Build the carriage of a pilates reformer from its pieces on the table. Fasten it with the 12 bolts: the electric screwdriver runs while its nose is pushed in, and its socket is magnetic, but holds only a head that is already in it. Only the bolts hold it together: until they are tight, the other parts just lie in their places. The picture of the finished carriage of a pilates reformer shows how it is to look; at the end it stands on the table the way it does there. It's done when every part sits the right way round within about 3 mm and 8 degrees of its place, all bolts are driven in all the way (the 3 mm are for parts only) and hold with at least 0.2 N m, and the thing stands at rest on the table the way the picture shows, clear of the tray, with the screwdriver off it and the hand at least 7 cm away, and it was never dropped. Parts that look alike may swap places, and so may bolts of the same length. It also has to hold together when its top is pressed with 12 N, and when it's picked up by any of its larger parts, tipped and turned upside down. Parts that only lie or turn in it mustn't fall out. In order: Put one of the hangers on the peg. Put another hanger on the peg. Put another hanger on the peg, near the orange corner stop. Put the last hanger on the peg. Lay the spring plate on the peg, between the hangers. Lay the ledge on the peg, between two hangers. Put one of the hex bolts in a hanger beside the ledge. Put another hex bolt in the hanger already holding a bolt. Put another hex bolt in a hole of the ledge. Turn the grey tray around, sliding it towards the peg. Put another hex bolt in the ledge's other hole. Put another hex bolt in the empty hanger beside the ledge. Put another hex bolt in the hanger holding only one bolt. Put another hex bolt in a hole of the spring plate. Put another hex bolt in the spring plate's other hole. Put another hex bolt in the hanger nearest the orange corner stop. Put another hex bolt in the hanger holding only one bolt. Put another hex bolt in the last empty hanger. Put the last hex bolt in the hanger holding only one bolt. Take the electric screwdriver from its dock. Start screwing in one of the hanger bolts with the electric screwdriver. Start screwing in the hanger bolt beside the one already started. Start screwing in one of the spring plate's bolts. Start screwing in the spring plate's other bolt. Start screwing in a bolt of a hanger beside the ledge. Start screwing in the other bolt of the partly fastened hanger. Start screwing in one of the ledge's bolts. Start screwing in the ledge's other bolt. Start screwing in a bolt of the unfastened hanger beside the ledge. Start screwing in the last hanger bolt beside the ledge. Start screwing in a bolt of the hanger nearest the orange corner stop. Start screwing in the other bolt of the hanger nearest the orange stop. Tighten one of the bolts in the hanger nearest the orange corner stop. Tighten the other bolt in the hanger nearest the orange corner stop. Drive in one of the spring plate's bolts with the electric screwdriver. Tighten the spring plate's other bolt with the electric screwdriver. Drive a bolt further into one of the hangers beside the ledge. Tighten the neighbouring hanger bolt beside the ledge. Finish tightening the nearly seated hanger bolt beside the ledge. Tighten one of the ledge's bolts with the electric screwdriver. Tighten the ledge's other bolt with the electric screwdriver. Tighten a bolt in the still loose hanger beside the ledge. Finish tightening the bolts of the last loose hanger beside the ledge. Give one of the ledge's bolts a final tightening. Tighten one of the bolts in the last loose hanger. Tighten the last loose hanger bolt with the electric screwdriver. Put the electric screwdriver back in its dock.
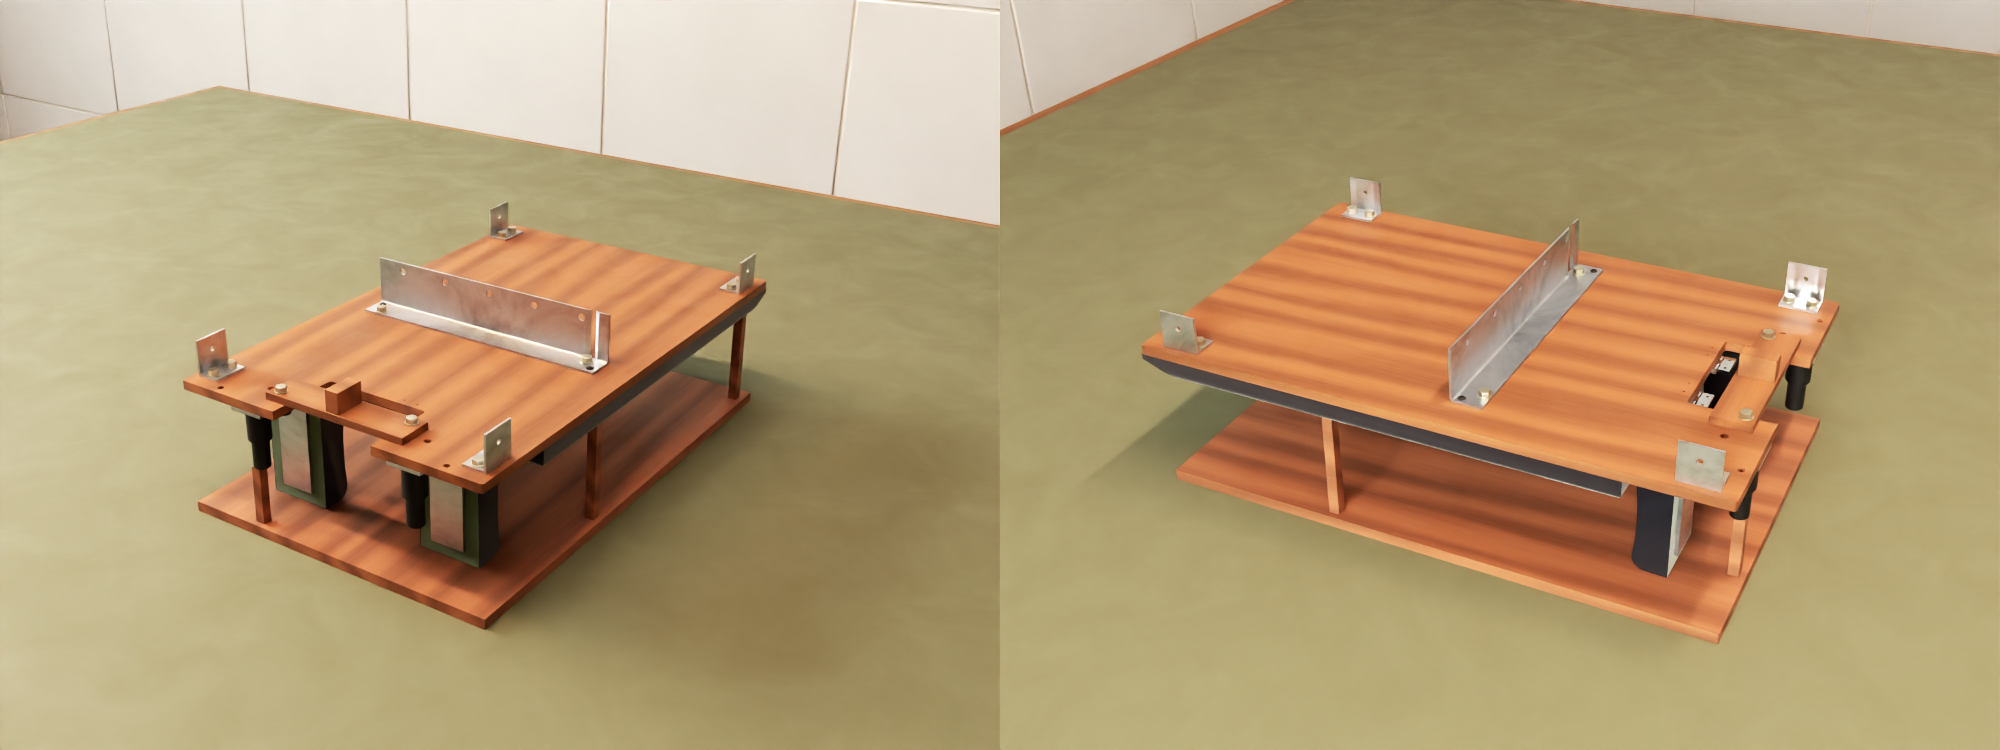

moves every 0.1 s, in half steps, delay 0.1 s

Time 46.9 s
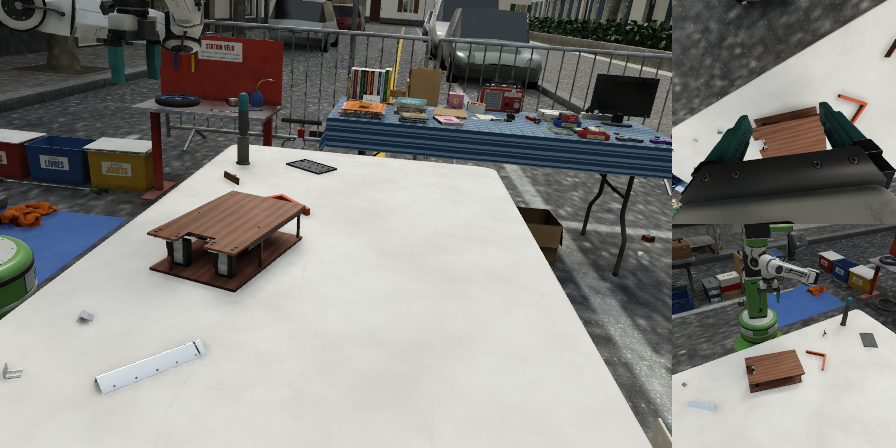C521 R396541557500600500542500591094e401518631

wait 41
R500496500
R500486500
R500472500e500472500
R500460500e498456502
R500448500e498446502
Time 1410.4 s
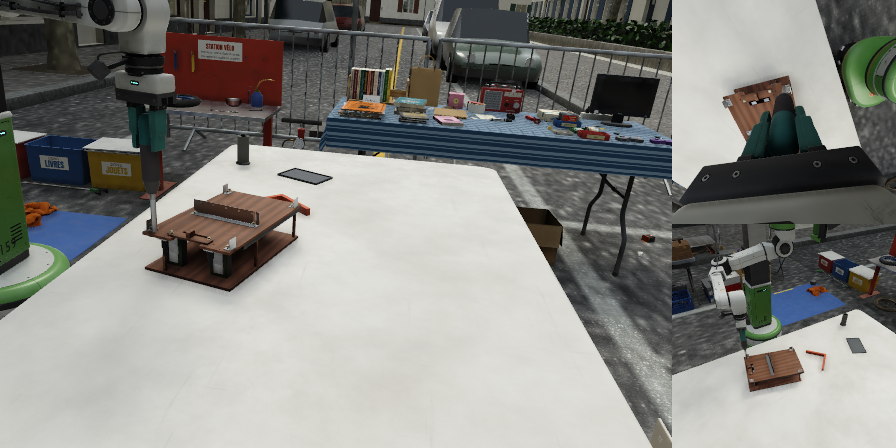C521 R419562499500600500409500542032e338497516

R500496500
R500494500
hold
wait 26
R500494500
R500488502
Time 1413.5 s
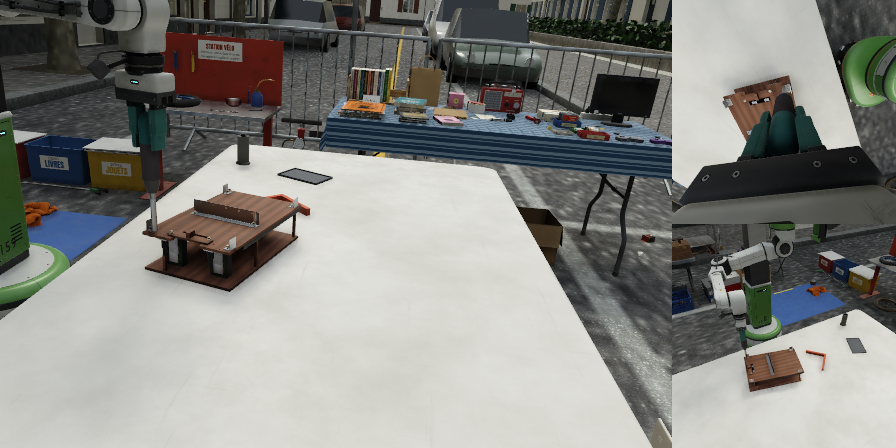C521 R419562499501600500409500542032e338497516

R502480502
R502472500
R502472502
R497478508
R494488511
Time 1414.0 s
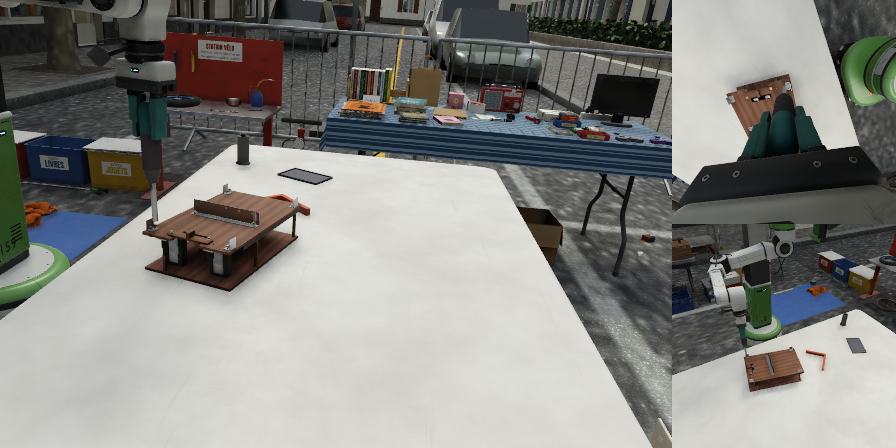C521 R419557499501600500409501542032e338494516

R492494511
R494498509
hold
hold
hold
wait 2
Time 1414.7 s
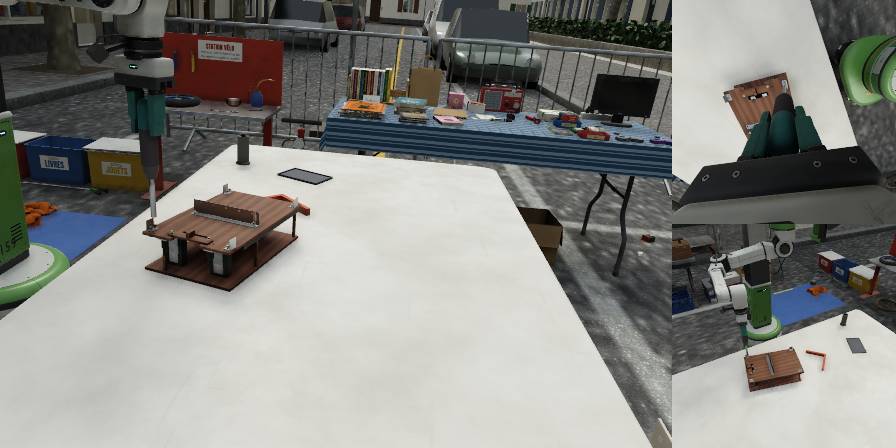C521 R418556501501600500409500542032e337494516

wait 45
R498496502498500500500
R492498509490500496500
R484502520481500493500
R481508529475500490500e454512518
R482514531477500490500
R490516523487500494500
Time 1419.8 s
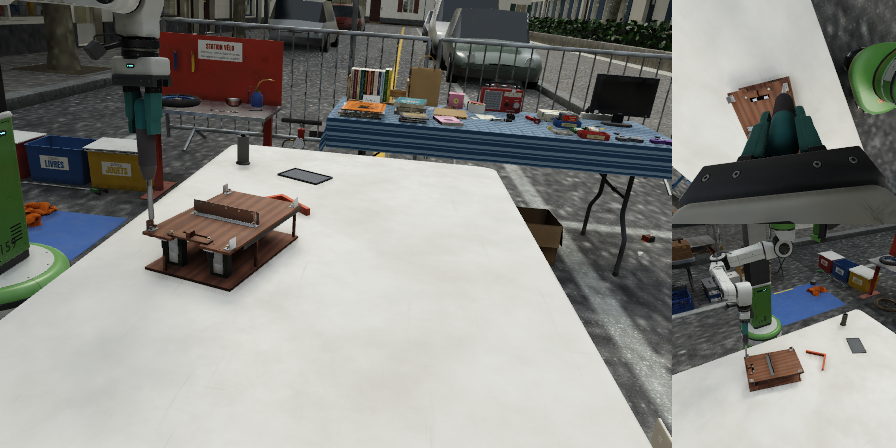C521 R415557505505599487410510542032e330495519

R497514508
R498510500
R498506500
R500502502
R500500502498500500500
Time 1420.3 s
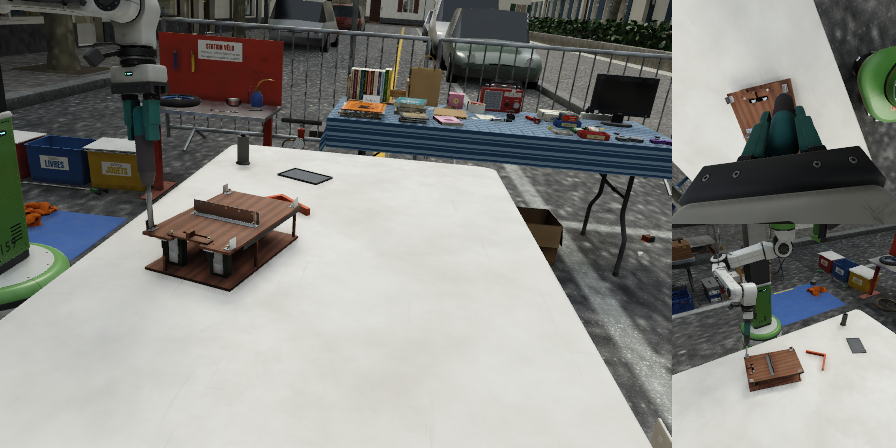C521 R414561507508598482410515541032e327497521

hold
R500498500
hold
hold
hold
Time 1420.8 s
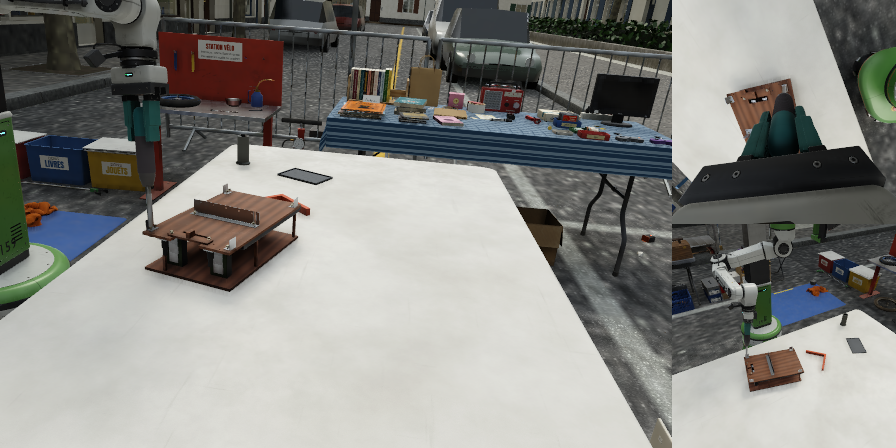C521 R414561508508598481410515541032e327497521

hold
R500498500500500498500
R505496493504500501500
R511494482511500504500
R515494474515500507500
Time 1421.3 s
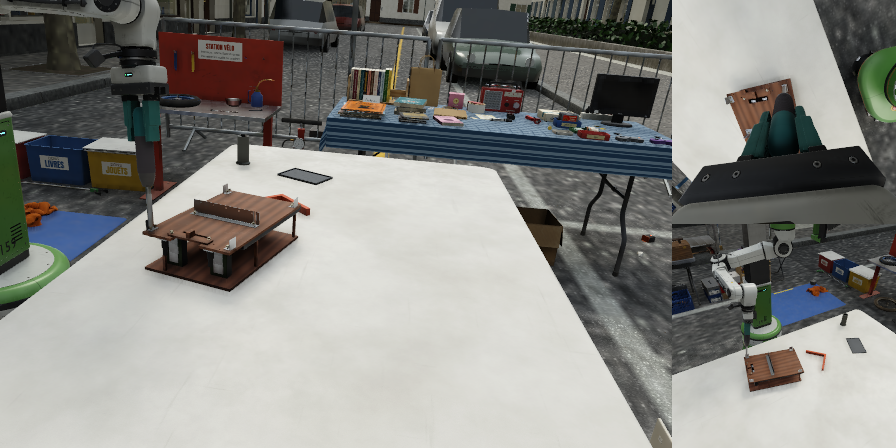C521 R414561507507598482410514541032e327497520

R513496474517500507500
R513498474515500507500
R513498474515500507500
R509498481510500504500
hold
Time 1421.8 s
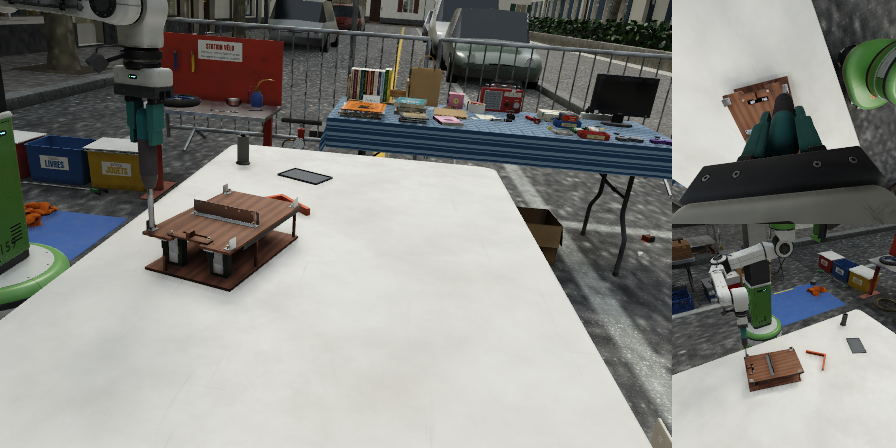C521 R418560500500600499409501542032e337496517

R500496498
R498492500
R500490500
hold
R498496502
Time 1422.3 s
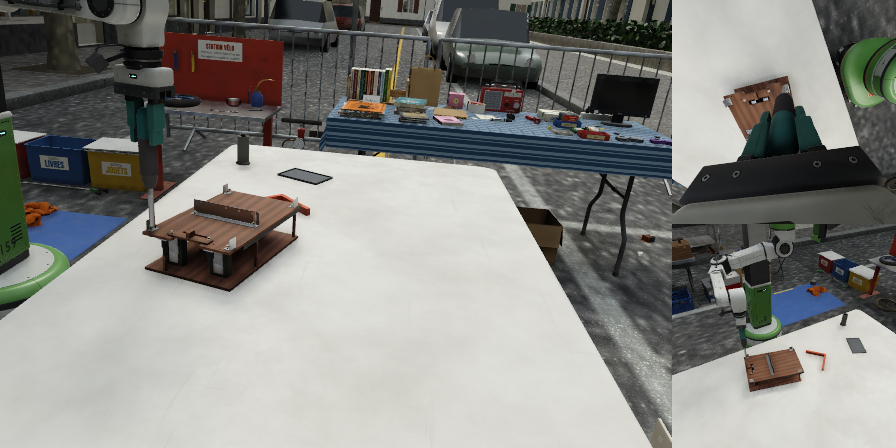C521 R418559499500600500409500542032e338496516

R494498501
hold
R498500502
hold
R498500500
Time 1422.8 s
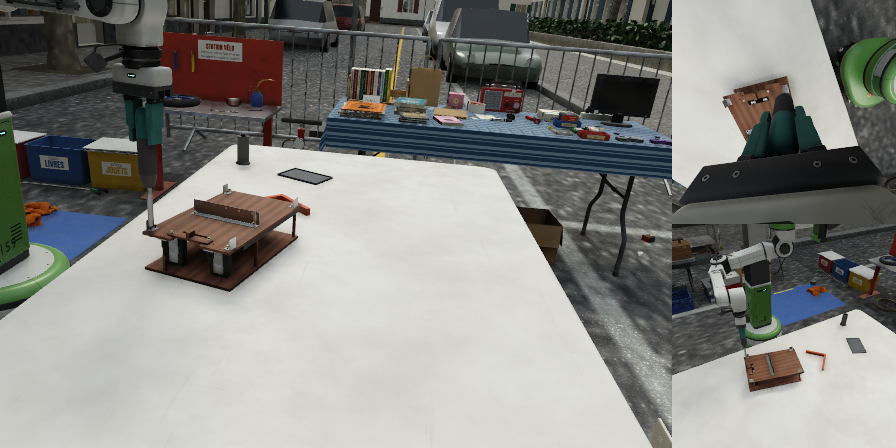C521 R418559499500600500409500542032e337496517

R500500500
R500502500
hold
hold
hold
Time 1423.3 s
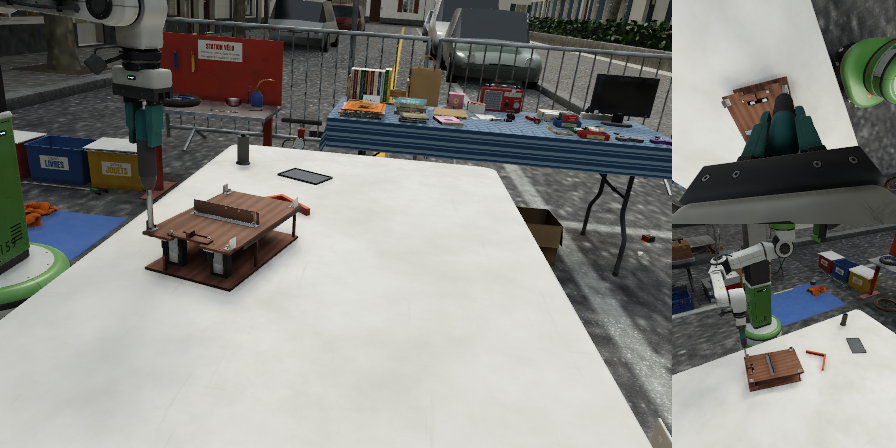C521 R417560499500600500409500542032e337496517

hold
hold
hold
hold
hold
R500500500
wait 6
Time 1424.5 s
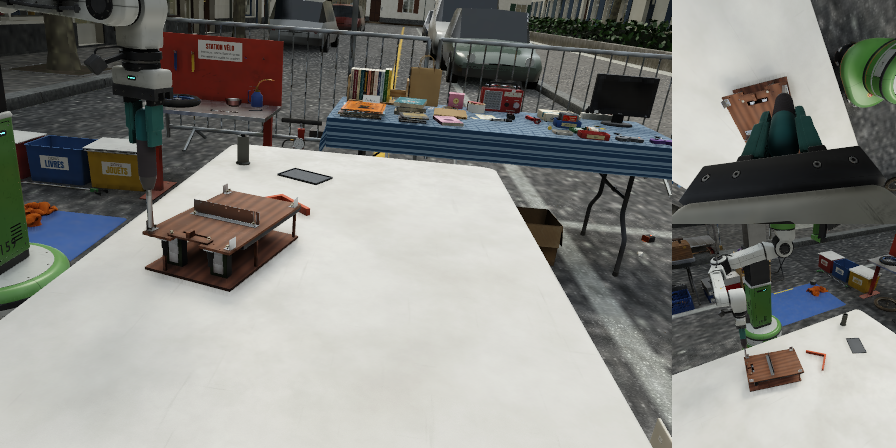C521 R417560499500600500409500542032e337496517

hold
R500500500500494500500
R500500500500462500500
R500500500500426500500
R502500500500410500500
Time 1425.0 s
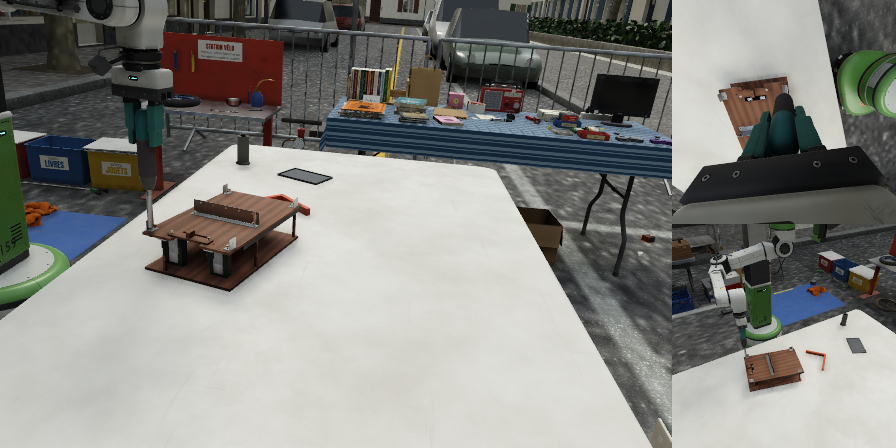C521 R417560499500600500403500524032e337495516

R502498502500420500500
R500498502500484500500
R498498502500554500500
R498498502500588500500e495520505
R498496502498586500500
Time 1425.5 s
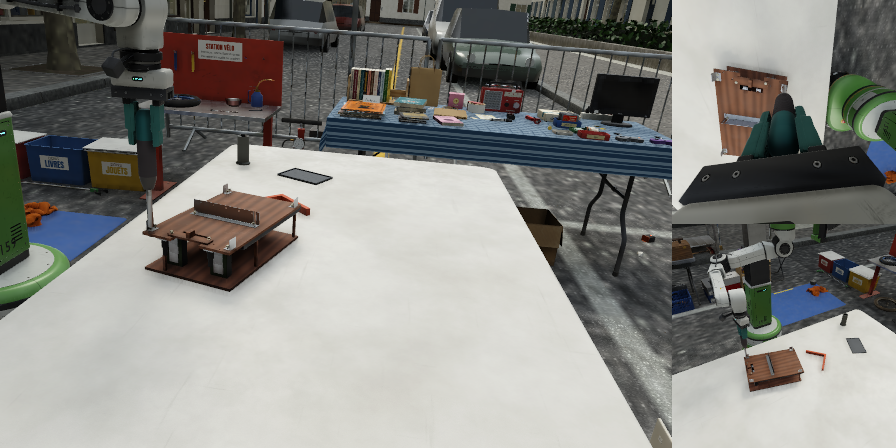C521 R417560500499600500401499511032e337494516

R498494500498554500500
R498492498500526500500
R500494498502542500500
R502496498500566500500
R502500500500550500500
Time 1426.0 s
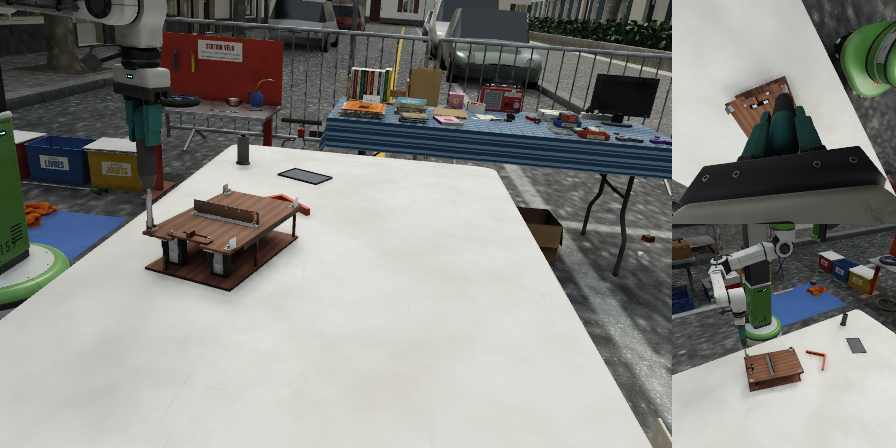C521 R417560499499600500419499559032e337496517

R502502502500512500500
R500502502500464500500
R500498502500432500500
R498496500500448498500
R498494500500488498500
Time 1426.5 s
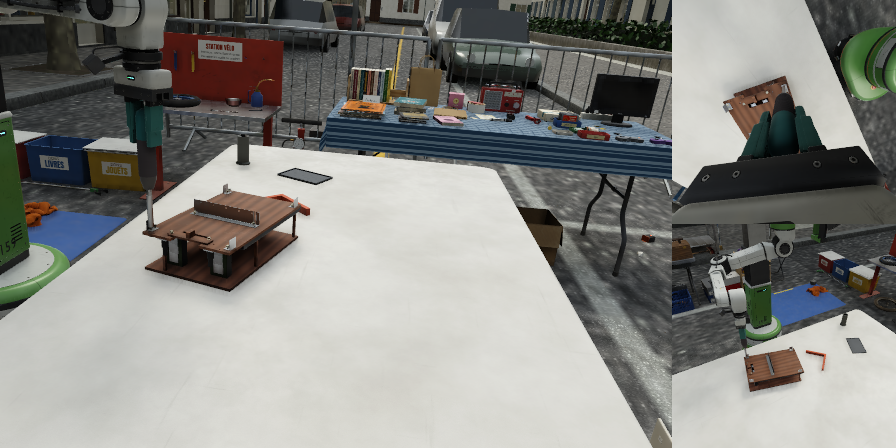C521 R417560500499600500411499545032e337496517

R498494500500536500500
R500496498500568500500
R500500498500552500500
R500502500500512500500
R502500500500464500500
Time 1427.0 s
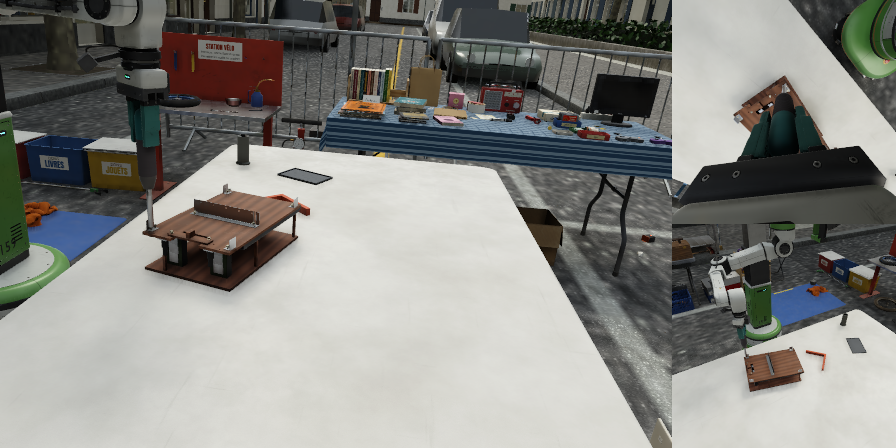C521 R417560499500600500429500570032e337497517

R502500500500432500500
R500500500500448500500
hold
hold
hold
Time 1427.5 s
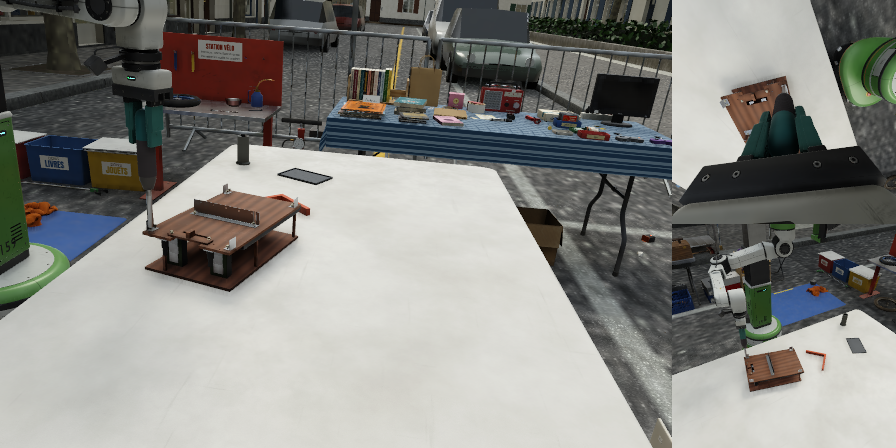C521 R417560499499600501409499542032e337495516

hold
hold
R500498500498496500500
R502498500498464500500e498502502
R502500500500428498500
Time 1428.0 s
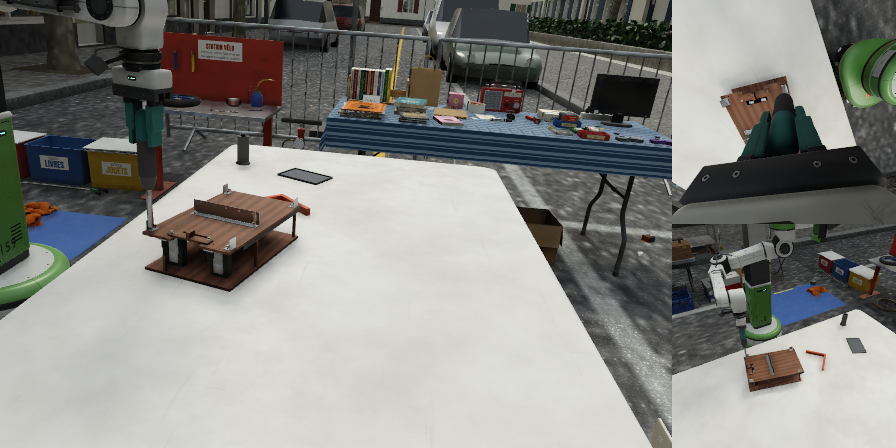C521 R417560499499600500409499541032e337495516

R500500500500412498500
R498498500498416498500
R498498498498478500500
R498500498500550500500
R500500498500586500500
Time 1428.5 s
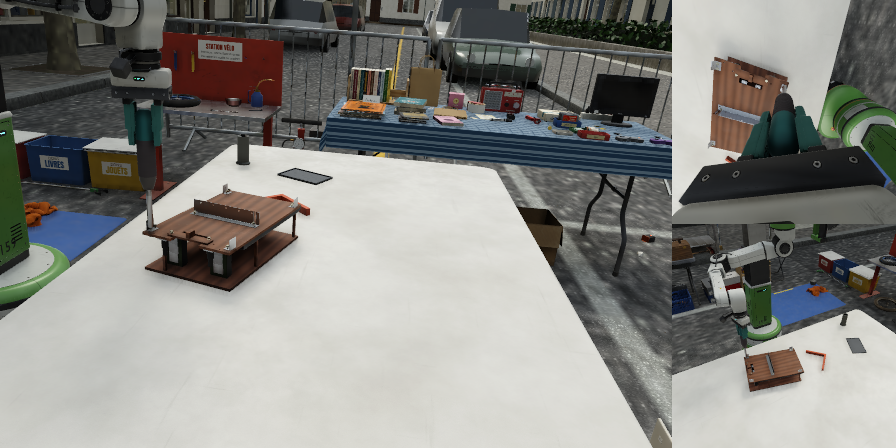C521 R417560499500600500401500486032e337493516

R500498498498588500500
R502496500498558500500
R502494502498526500500
R502494502498538500500
R498496502500566500500e499516504
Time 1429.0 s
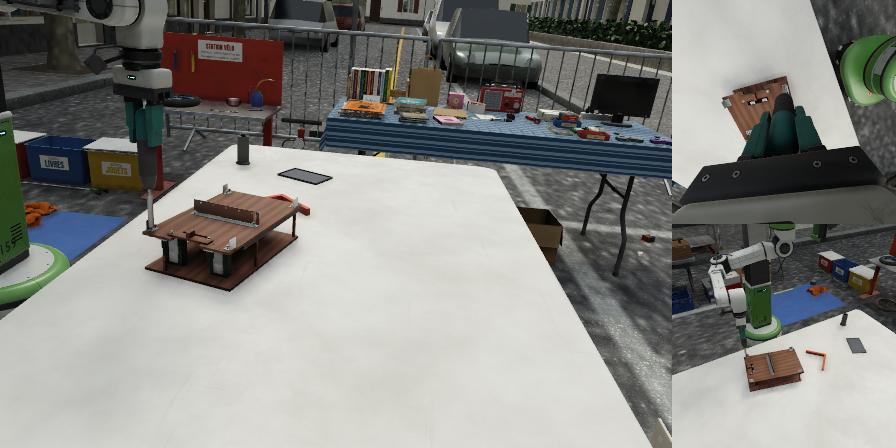C521 R418560499500600500410500544032e337495516

R498500502500552500500
R498502500500516500500
R498500500500470500500
R498500498500434500500
R500496498500446500500
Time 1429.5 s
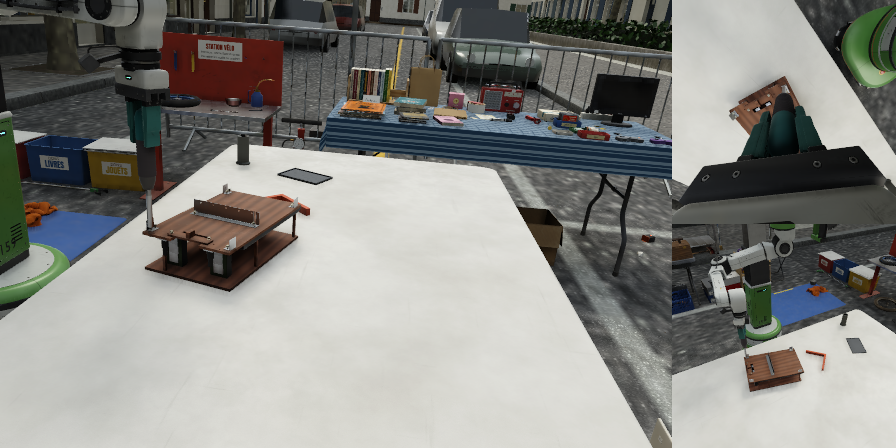C521 R417560499500600500418500557032e337497517

R502494498500482500500
R502494500500530500500
R500496500500566500500
R500500502500554500500
R500502502500518500500
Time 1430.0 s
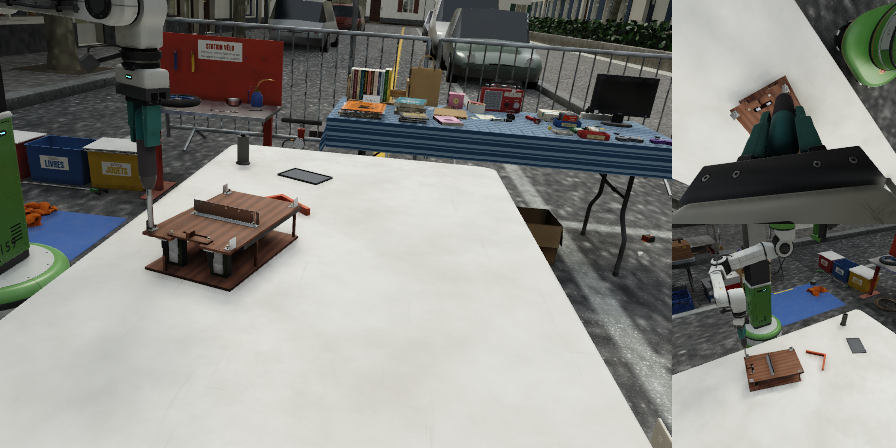C521 R417560499500600500423500563032e337497517

R500500500500470500500
R500500500500434500500
R500500500498446500500
R498500500498478500500
hold
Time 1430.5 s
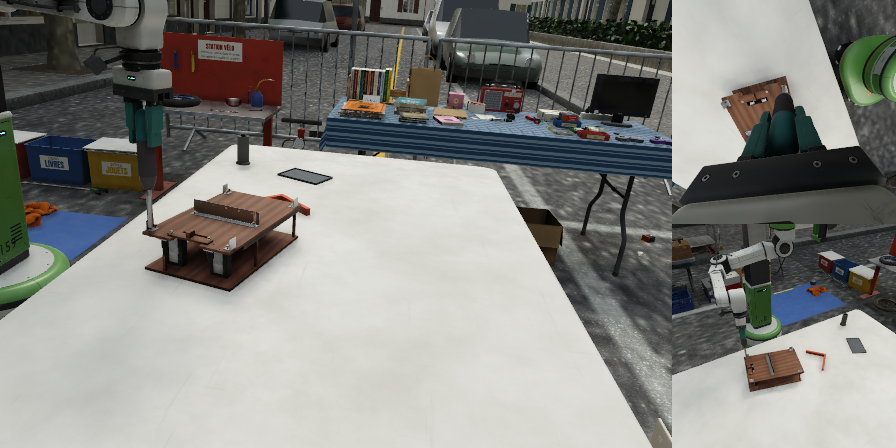C521 R417560499499600500410499543032e337495517

hold
hold
hold
hold
hold
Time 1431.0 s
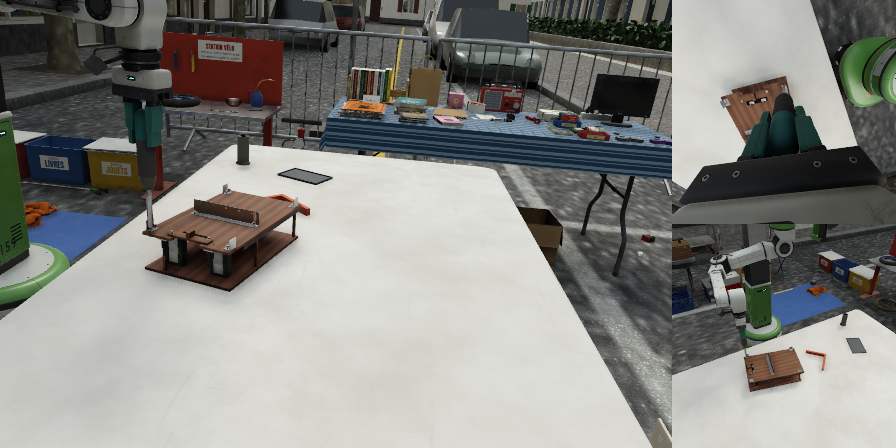C521 R417560499500600500409500542032e337495517

hold
hold
hold
hold
hold
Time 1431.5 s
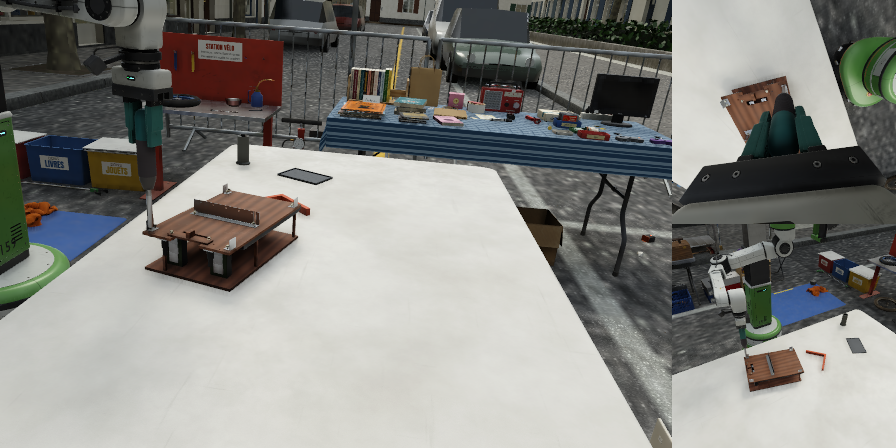C521 R417560499500600500409500543032e337495517

hold
hold
hold
hold
hold
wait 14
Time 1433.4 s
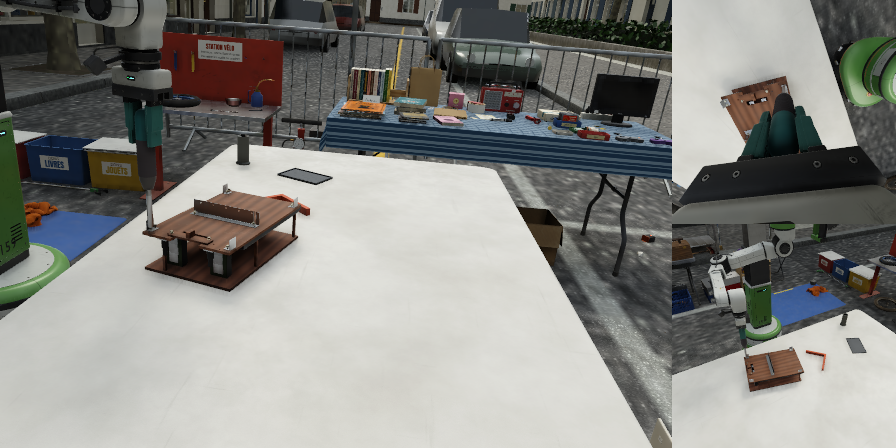C521 R417560499500600500409500543032e337495517

hold
R500498498
R502494498
R502488498
R502480500
R502476502
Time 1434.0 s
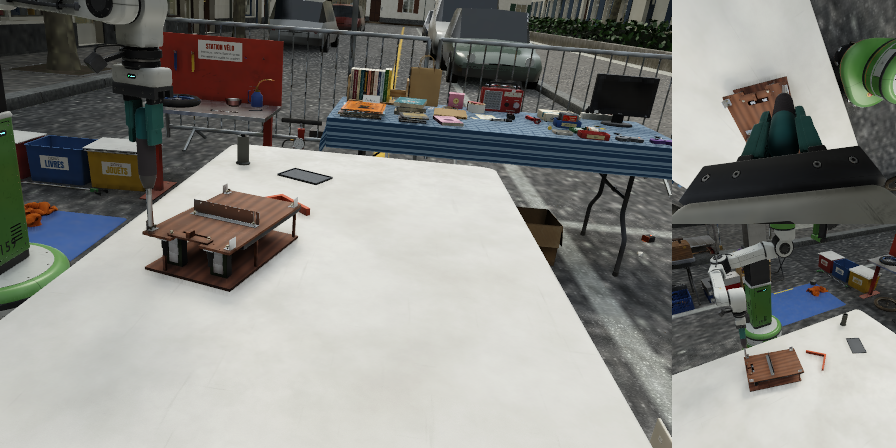C521 R417559499500600500410500543032e337495516

R503478505
R506482511
R507488519
R506494521
R505498519
